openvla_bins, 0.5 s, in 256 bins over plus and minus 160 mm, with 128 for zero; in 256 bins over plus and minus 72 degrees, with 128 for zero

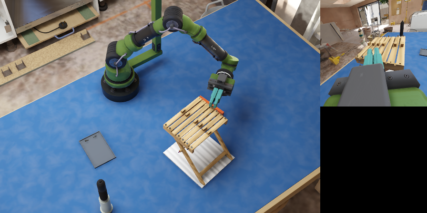R 201 -13 1706, -37 75 -55, -93 -30 21, 6. Camera 1605, 0 -59 -81

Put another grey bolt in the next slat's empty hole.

128 129 128 128 128 128 0
